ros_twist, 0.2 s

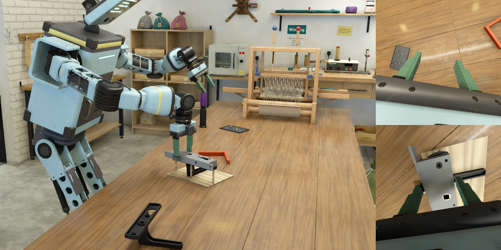R 549 -201 108, -1 1 -100, 47 88 0, 67. L 540 350 282, 57 0 -82, -41 -86 -29, 67. Base. Camera 960 -1817 637, -23 94 -24, 97 24 1

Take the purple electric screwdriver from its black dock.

right_twist: {linear: {x: 0.000, y: 0.000, z: 0.000}, angular: {x: 0.00, y: 0.00, z: 0.00}}
right_gripper: {position: 0.074}
left_twist: {linear: {x: 0.000, y: 0.000, z: 0.000}, angular: {x: 0.00, y: 0.00, z: 0.00}}
left_gripper: {position: 0.067}
cmd_vel: {linear: {x: 0.000, y: 0.000}, angular: {z: 0.00}}
